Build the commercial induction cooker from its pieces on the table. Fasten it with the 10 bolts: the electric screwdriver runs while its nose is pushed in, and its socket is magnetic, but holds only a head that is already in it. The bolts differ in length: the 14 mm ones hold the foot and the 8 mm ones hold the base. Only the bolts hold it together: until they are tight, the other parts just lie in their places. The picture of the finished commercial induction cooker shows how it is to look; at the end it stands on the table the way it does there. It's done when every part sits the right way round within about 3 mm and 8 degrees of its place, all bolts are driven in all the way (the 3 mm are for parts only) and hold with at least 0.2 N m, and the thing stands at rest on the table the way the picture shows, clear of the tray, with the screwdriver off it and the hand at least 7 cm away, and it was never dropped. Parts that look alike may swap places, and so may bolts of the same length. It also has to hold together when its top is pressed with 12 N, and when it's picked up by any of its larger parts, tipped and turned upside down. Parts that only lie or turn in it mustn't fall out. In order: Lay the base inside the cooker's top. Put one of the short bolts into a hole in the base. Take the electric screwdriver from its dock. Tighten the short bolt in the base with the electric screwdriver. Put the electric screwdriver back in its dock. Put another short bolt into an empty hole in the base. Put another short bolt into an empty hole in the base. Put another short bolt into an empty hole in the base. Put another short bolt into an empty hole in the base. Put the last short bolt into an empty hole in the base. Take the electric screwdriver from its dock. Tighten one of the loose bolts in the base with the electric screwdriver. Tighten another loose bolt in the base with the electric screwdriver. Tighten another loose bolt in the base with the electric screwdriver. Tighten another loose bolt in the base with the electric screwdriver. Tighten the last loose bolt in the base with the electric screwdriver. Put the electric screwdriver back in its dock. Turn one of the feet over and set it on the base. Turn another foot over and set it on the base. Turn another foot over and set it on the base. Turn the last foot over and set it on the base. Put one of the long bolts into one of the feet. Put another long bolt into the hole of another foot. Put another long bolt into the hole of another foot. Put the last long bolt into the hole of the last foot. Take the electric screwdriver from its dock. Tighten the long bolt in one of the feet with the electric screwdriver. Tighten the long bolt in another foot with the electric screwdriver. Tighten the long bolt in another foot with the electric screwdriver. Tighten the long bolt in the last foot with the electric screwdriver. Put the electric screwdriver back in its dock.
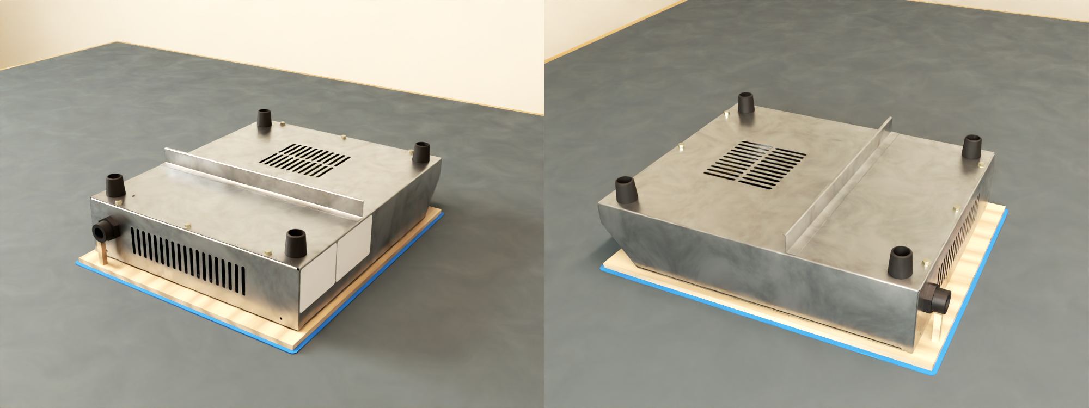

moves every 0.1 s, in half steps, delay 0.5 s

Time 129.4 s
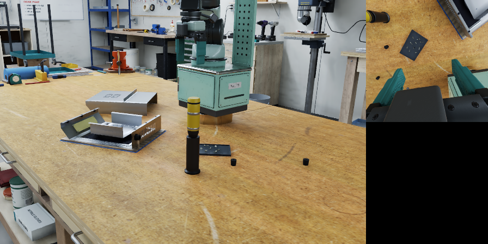C516 R507537556500600500436500577094e522430620

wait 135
R496502501500500500460
R488504504500498500460
R473508511500496500460
R455514520500492500460
R437520526500488500460
R423526532500484500467
R416530535500482500500
R411534536500480500500
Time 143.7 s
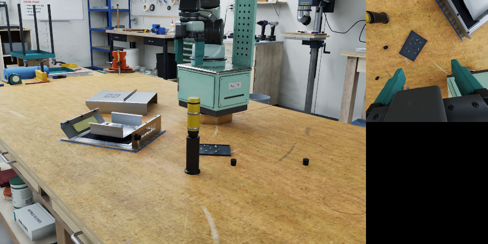C516 R506537556500600500435500576084e522430620

R413536535500480500500
R412536533500482500500
R412536533501482502500
R413538532500480503500
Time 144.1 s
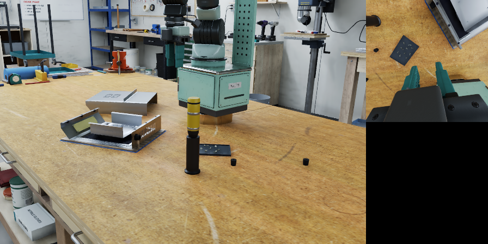C516 R492542562500600500429500570030e517430619

R416542532498480501500
R417544534500482500500
R417546534500482500500
R417550534501482502500
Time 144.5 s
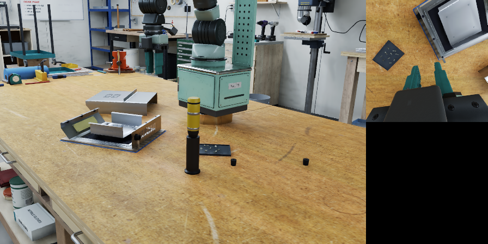C516 R474549569501600500420501560030e508433617

R423552532500484503500
R429554530500486500500
R441552526500488500500
R456550519
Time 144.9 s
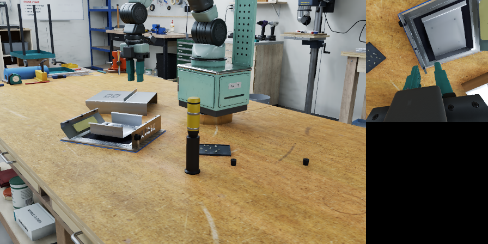C516 R456558576501600500412501548030e496438614

R473542511498496501500
R485530504
R494520502
hold
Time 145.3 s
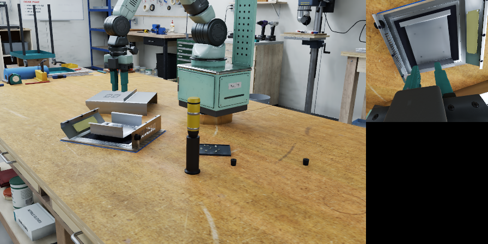C516 R441569583501600500407501538030e483445613

R500502500501500502500
hold
hold
hold
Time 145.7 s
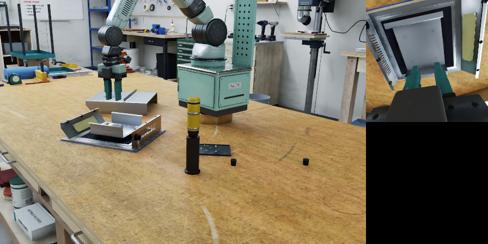C516 R436577585501600500406501535030e474452613

hold
hold
hold
hold
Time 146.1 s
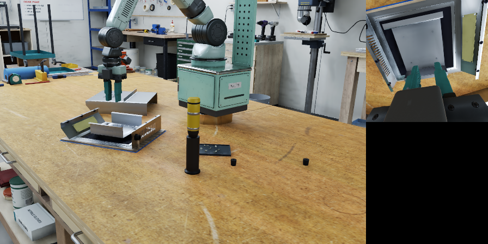C516 R436578585500600500406500535030e474452612

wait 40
R499500508
R499500521500498500500
R500500546500496500500
R501500570500496500500
R501500593500494500500
R501500606500494500500
R502502613500492500500
R503504617500492500500
R503504614500492500500
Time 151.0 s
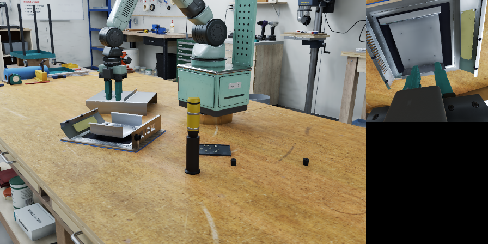C516 R436578589500600500406500533030e474451615

R501502616502492499500
R500502614502492499500
R499500615500492500500
R496500612500494500500
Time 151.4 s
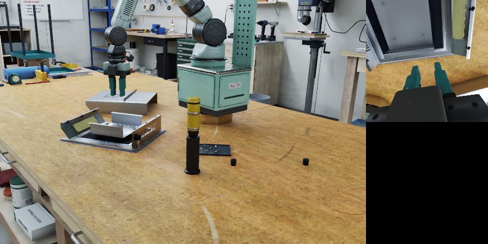C516 R436578610500600500404500529030e472448627

R497502614500494500500
R499506612502492499500
R500508614502492499500
R501512608501492502500
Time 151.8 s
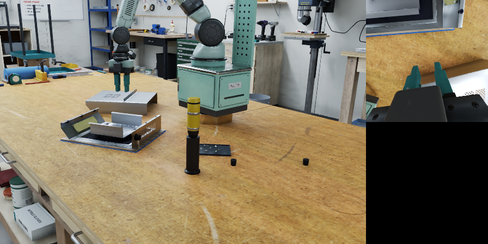C516 R436578634500600500403500524030e470446643

R501514606501494502500
R501516593500494500500
R500516571
R500516548500498500500
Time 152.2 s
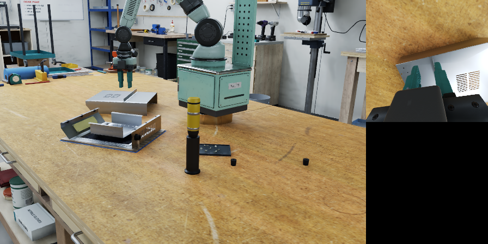C516 R436579657500600499402501518030e470446660

R499512528
R500508513
hold
R500500500
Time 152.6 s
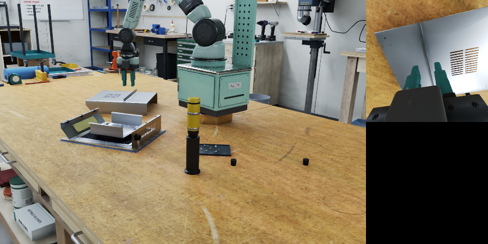C516 R436582678500600499401500513030e471449675

hold
hold
hold
hold
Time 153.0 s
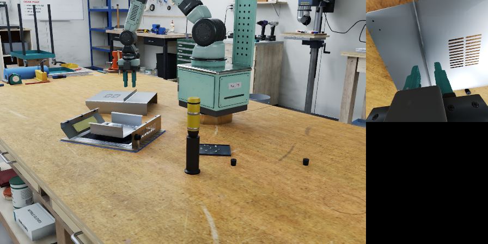C516 R436584686500600499401500512030e471452680

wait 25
R500504500
R502506499
R502514499502498499500
R503522500
R503532500
R503536500
